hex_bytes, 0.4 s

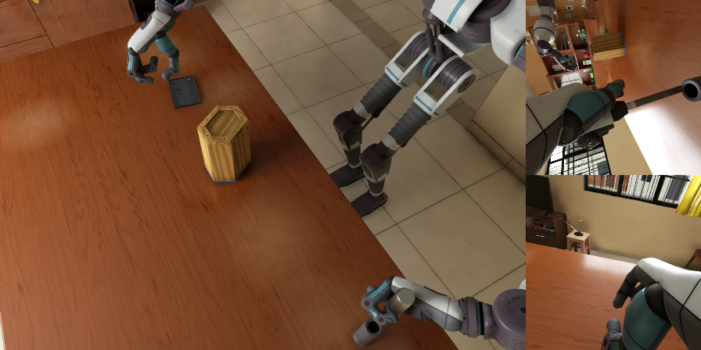R -266 695 751, 14 93 -33, -95 2 -32, 10, tips 24 37 133, 26 79 135, 9 55 92. L 196 758 155, -79 45 -42, 45 -3 -89, 0, tips 83 -118 98, 31 -57 102, 8 -49 88. Base. Camera 1008, 0 83 55, 100 -1 0

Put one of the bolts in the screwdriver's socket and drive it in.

800800800800800800EB48008008008008008008008008007EC8097F3800800800FFF8008008007FF8187F380C7FB7ED800800800
